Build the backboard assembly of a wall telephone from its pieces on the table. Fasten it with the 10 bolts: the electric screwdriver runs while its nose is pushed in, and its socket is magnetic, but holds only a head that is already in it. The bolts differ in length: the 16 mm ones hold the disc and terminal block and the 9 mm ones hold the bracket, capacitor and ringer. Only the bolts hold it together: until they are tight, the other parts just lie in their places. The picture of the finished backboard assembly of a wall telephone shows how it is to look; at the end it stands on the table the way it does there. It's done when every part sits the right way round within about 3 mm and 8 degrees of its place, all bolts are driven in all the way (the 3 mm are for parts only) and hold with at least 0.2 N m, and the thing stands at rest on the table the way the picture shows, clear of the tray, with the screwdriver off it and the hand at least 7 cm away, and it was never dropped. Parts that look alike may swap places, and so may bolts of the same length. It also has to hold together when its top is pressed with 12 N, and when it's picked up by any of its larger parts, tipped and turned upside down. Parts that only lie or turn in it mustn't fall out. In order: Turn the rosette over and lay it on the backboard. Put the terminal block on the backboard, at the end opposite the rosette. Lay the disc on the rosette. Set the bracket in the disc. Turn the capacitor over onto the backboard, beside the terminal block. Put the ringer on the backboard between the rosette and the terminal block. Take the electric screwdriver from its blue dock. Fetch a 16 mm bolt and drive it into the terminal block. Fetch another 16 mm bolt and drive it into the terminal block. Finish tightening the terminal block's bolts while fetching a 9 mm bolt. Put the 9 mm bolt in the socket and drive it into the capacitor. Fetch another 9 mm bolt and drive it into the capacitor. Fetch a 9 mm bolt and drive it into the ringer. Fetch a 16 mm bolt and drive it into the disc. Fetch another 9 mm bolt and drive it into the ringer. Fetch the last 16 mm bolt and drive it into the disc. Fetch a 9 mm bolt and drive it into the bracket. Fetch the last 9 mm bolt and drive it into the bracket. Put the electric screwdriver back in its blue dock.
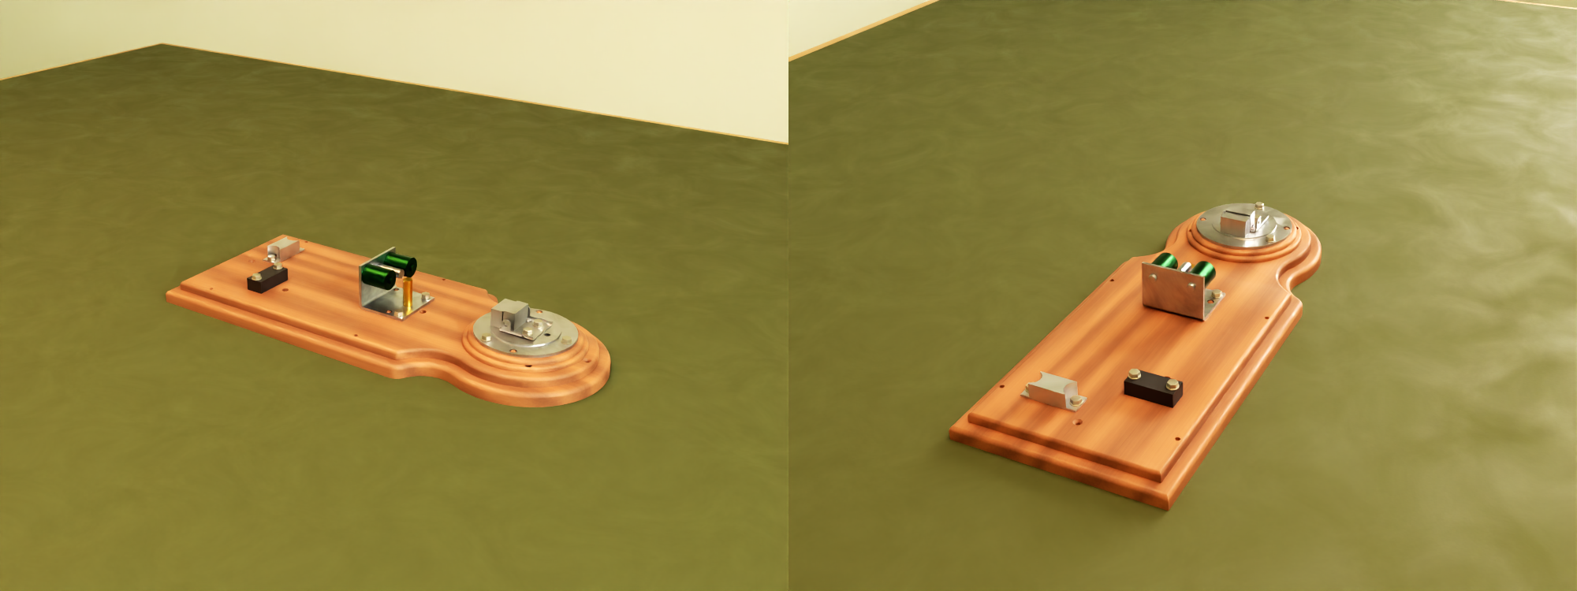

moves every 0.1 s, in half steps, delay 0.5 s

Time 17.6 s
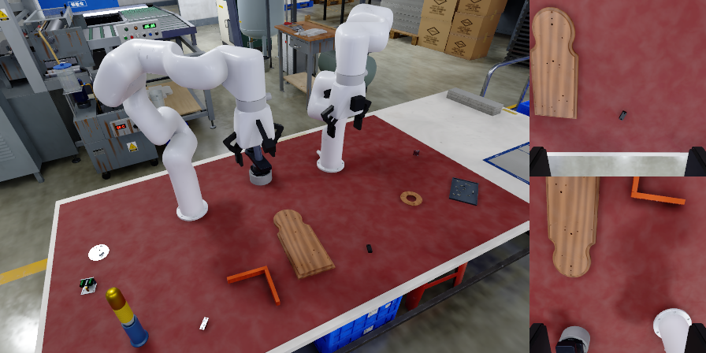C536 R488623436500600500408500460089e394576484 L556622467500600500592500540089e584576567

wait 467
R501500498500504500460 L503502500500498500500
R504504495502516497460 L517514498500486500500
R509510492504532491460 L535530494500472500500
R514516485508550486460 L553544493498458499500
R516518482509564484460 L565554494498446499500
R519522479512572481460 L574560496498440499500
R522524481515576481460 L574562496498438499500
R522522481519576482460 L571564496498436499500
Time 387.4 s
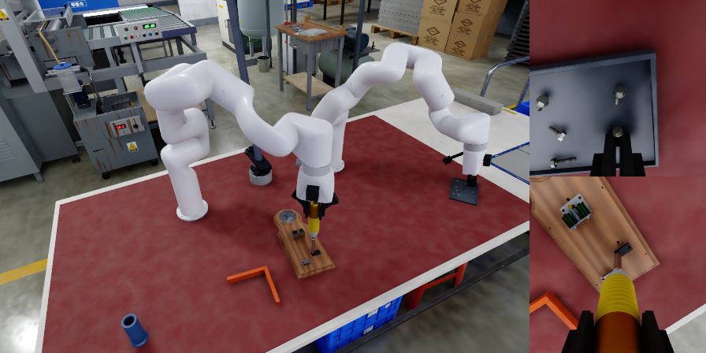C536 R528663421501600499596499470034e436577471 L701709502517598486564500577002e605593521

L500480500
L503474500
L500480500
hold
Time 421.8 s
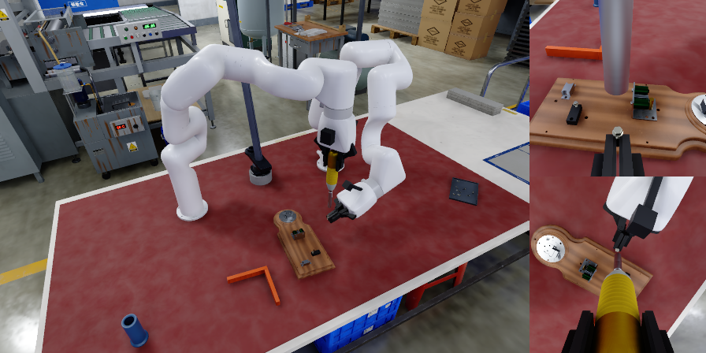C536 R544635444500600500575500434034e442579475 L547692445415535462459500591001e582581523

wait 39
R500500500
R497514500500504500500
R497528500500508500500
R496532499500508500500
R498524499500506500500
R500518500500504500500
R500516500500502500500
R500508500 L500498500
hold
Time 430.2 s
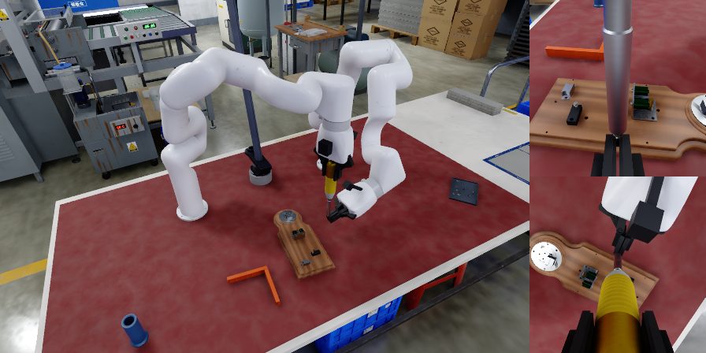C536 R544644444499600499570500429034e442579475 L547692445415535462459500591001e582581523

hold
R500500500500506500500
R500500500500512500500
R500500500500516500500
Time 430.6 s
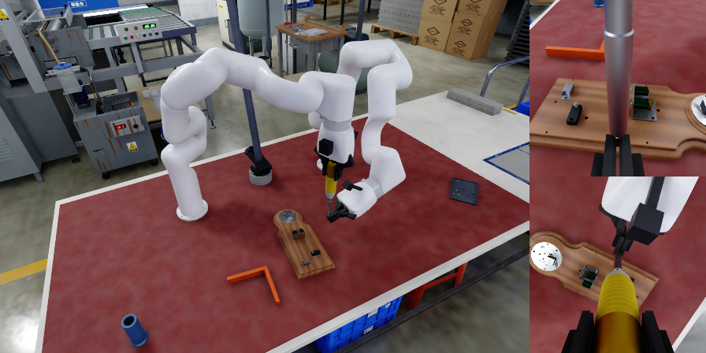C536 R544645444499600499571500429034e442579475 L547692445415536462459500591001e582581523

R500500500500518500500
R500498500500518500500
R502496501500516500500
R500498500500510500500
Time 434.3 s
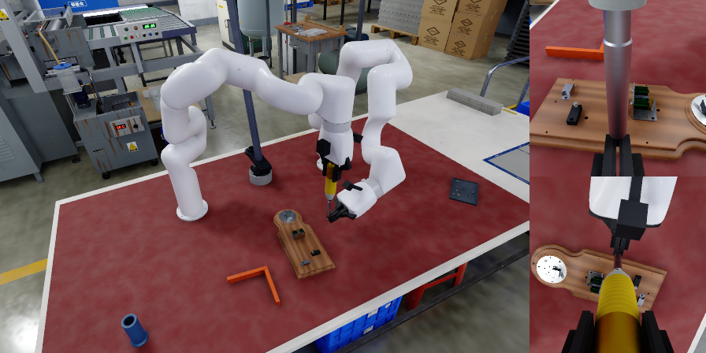C536 R544645444499600499556500417034e442579475 L547692445415535462459500591002e582581523

L557498524
L550500520
L529500515
L515500507
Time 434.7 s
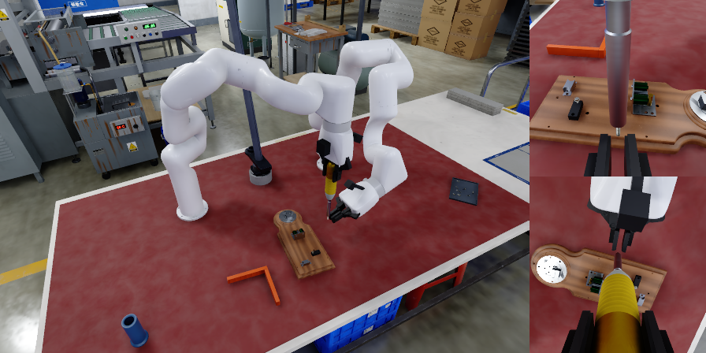C536 R544645444499600499556500417034e442579475 L551693447415536461459500591010e583581524

hold
hold
hold
hold
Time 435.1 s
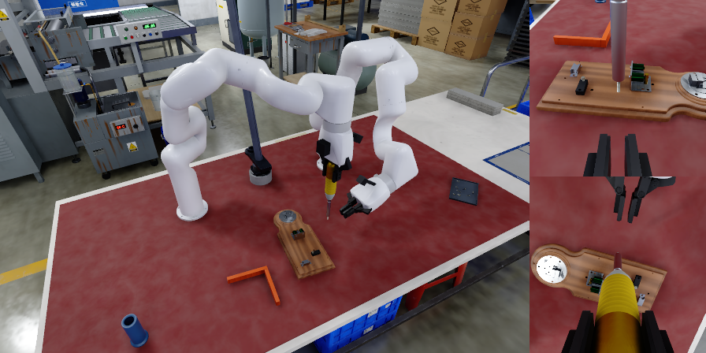C536 R544645444499600499556500417034e442579475 L562692452415536461459500591010e585581526

hold
hold
hold
hold
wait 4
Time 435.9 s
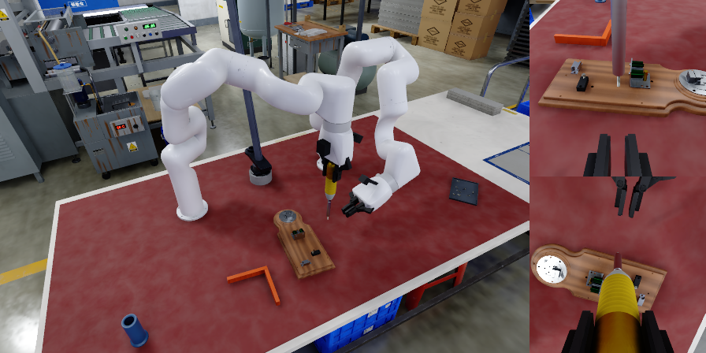C536 R544645444499600499556500417034e442579475 L562692452415535462459500591010e586581526

hold
hold
hold
hold
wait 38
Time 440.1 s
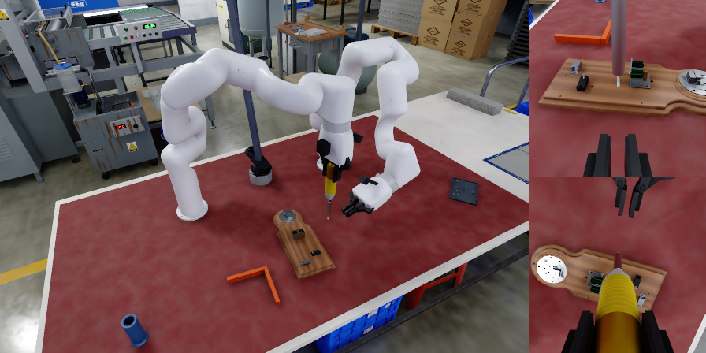C536 R544645444499600499556500417034e442579475 L562692452415535462459500591010e586581526

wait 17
R496500489 L512502504507498500500
R487506470 L530502510517496501500
R477512445 L555502514530492500500
R466514426 L572504517543488500500
R463514424 L587506524550484500500
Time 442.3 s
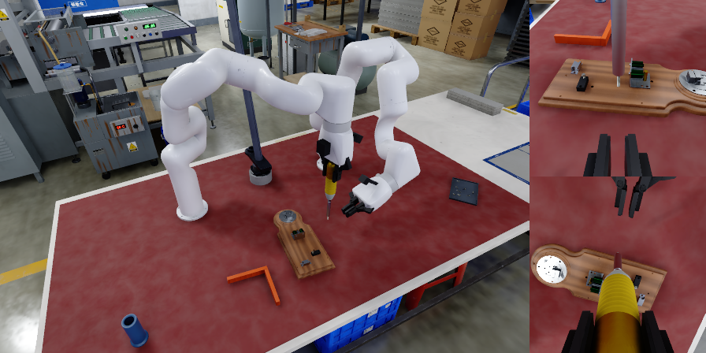C536 R544645444499600499556500417034e442579475 L562692452415535462459500591010e586581526

R465514428501500498500 L597506531553480500500
R476522452 L596506533554480498500
R487534475 L597504531555478497500
R498538496 L594502529554476496500
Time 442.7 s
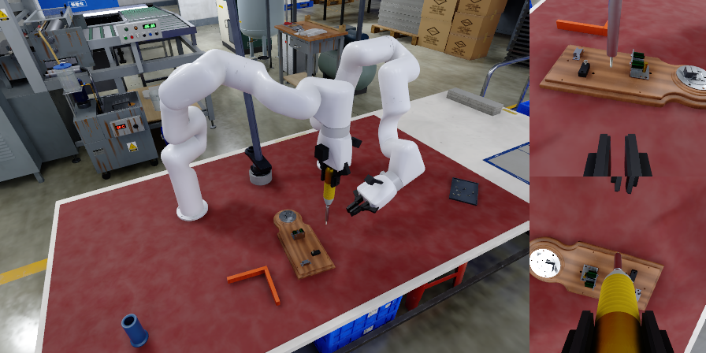C536 R540647436499600499556500417034e441578474 L570693454416541464455485588010e587580527

R502536501 L595502527552474494500
R503520500 L595502524549474495500
R502510501 L598502527550470493500
L595500527549470492500
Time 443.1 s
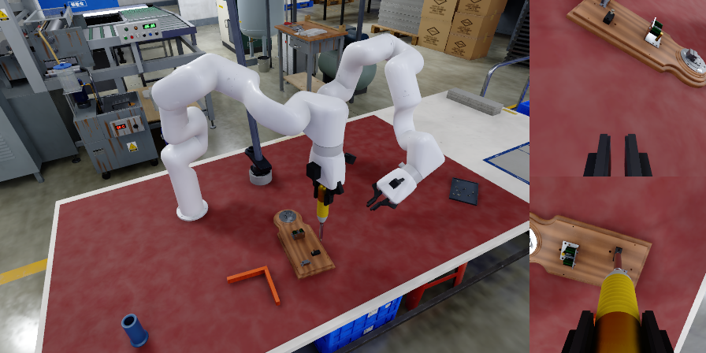C536 R534652422500600500556500417034e440579472 L591694461422555471442454567010e589581529

L596502526548468489500
L597506528546466490500
L597504531544466488500
L595506530543464487500
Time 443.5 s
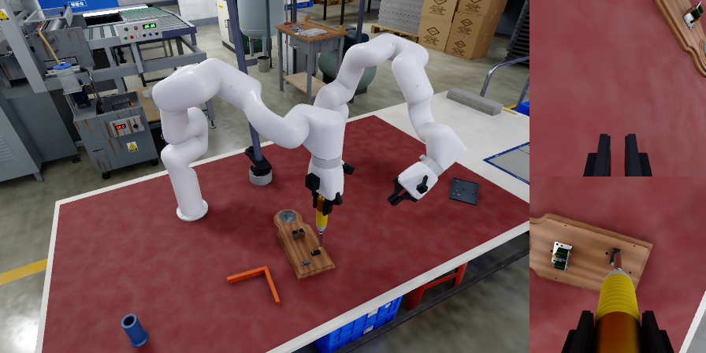C536 R534659422500600500556500417034e441579471 L612695467429567479430436532010e592582528

L600508524542462484500
L595510524541462483500
L593506526539462482500
L595504527537458481500
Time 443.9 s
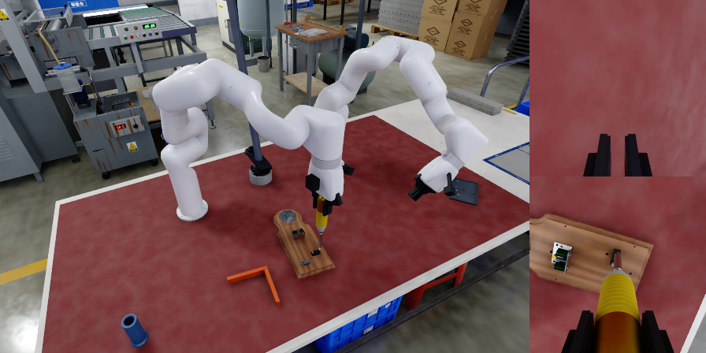C536 R534659423500600500556500417034e440579471 L633695473438578488423437490010e597586525

L593504523535458481500e520532470
L591502522533458480500
L592502525533458477500
L581508529526462479500
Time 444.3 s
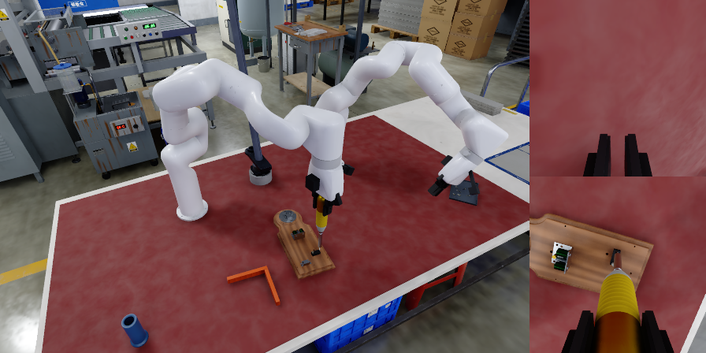C536 R534659423500600500556500417034e440579471 L654697479450587498425456451010e602591520

L561516522519472485500
L542524514514482488500
L519528505505492494500
L507522500501496496500
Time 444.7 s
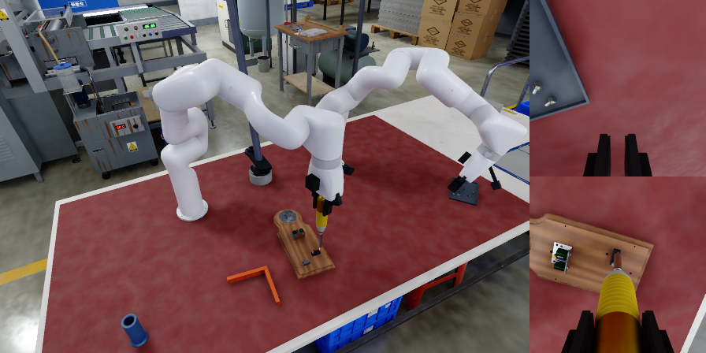C536 R534659423500600500556500417034e440579471 L675697485462592508442483420010e607599514

hold
hold
hold
L500500500
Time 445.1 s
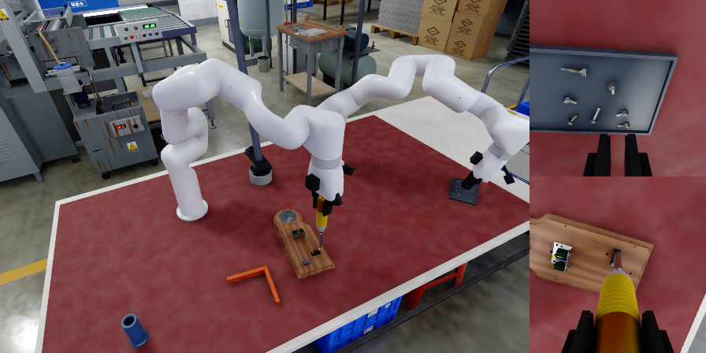C536 R534659423500600500556500417034e440579471 L687701489470594514458500409010e611605512

hold
hold
hold
hold
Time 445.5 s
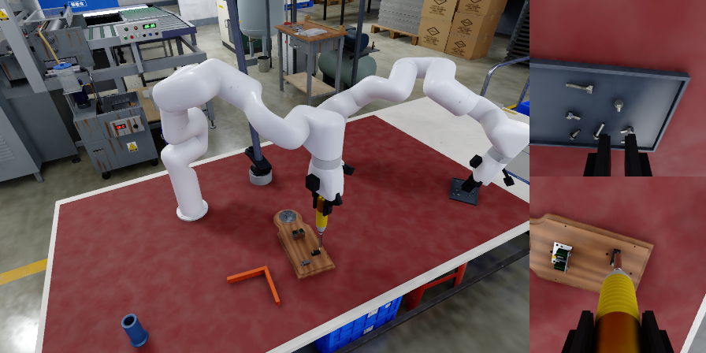C536 R534659423500600500556500417034e440579471 L687703489471595513459500409010e611605511

hold
hold
hold
hold
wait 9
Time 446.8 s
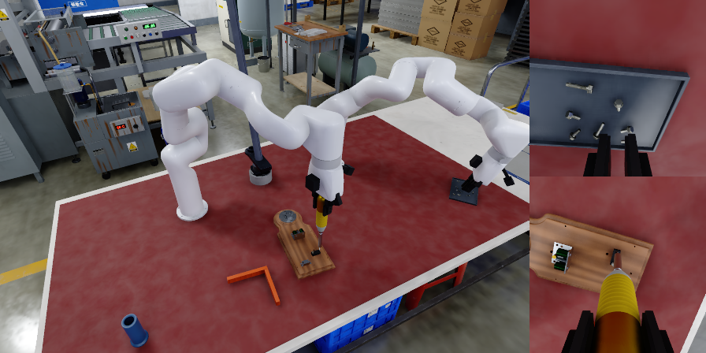C536 R534659423500600500556500417034e440579471 L687703489471595513459500409010e611605511

hold
hold
hold
hold
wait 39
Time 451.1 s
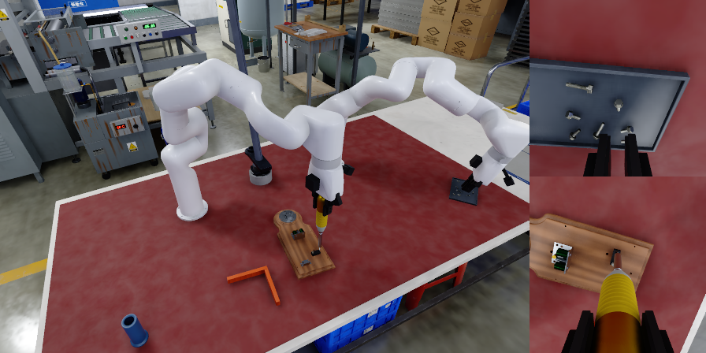C536 R534659423500600500556500417034e440579471 L687703489471595513459500409010e611605511

hold
hold
hold
hold
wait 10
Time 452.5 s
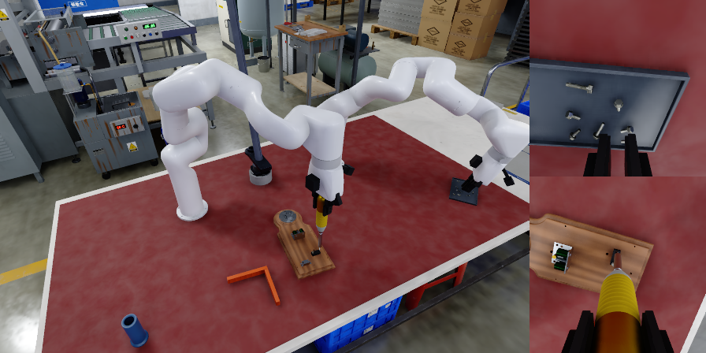C536 R534659423500600500556500417034e440579471 L687703489471595513459500409010e611605511

hold
hold
hold
hold
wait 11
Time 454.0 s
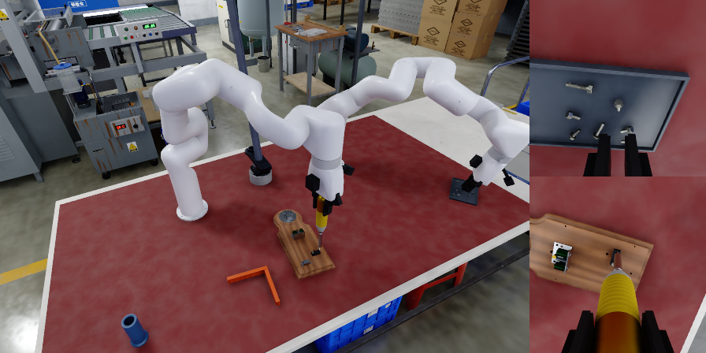C536 R534659423500600500556500417034e440579471 L687703489471595513459500409010e611605511

hold
hold
hold
hold
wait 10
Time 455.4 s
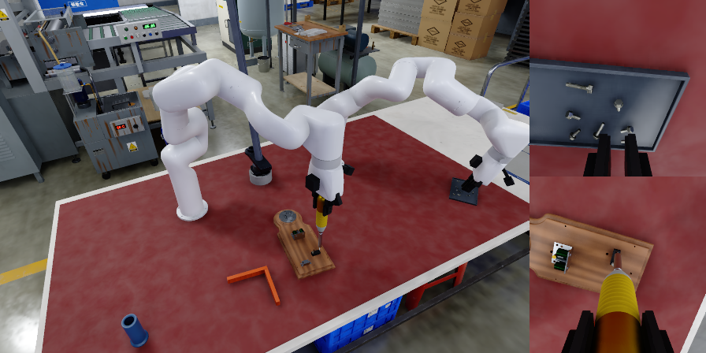C536 R534659423500600500556500417034e440579471 L687703489471595513459500409010e611605511

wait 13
L500504500
R500500500 L503514500500502500500
R499502502 L501526498
R499502502 L501524498
R500502500 L501516498501500498500
L500510500
L498504499
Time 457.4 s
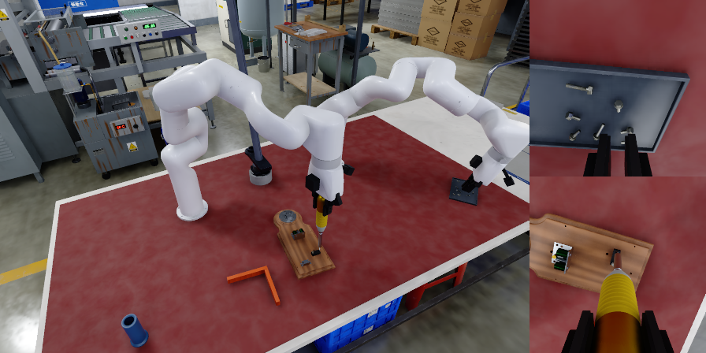C536 R534659423500600500556500417034e440579471 L688704489471595513458500409010e611605511

R500500500
hold
hold
hold
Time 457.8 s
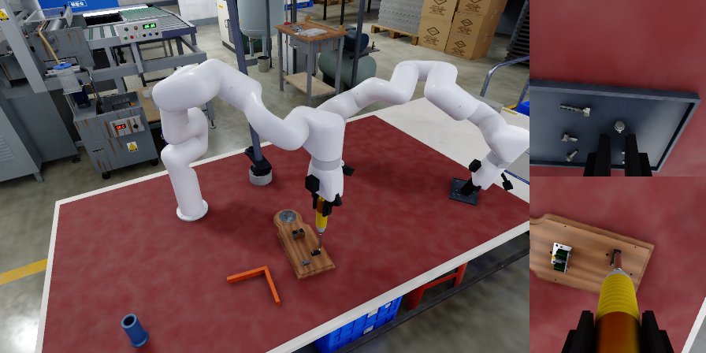C536 R534660423500600500556500417034e440579471 L688708489472595514458501409010e612607510

Le504496508
hold
hold
hold
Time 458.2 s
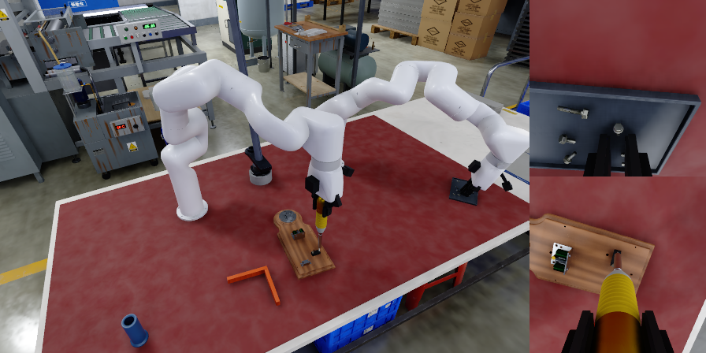C536 R534660423500600500556500417034e440579471 L688708489472595514458501409010e612607510

hold
hold
hold
hold
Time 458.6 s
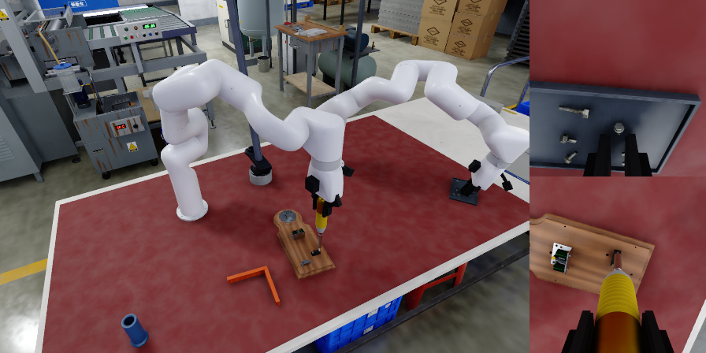C536 R534660423500600500556500417034e440579471 L688708488472595514458501409010e612607511

hold
hold
hold
hold
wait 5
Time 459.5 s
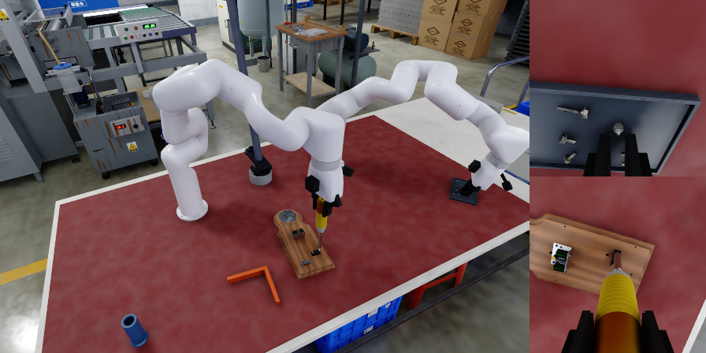C536 R534660423500600500556500417034e440579471 L688708489472595514458501409010e612607511

hold
R497498500
R494498501500500497500
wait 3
R500500500
R500504500
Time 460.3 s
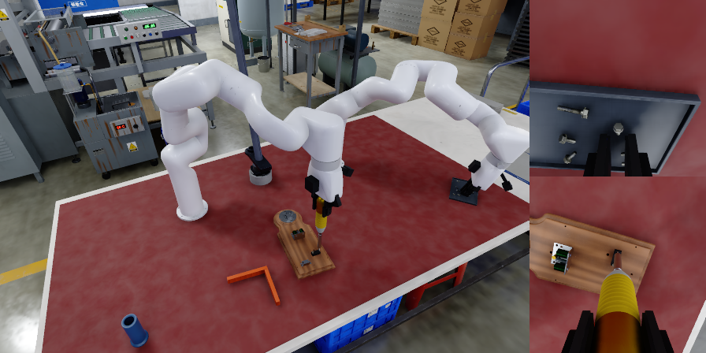C536 R533660423500600500556500417034e440579471 L688708489472595514458501409010e612607511

R500506500
R500504500
R500502500 L501500498
R500502500 L501504498
R500502500 L500508500
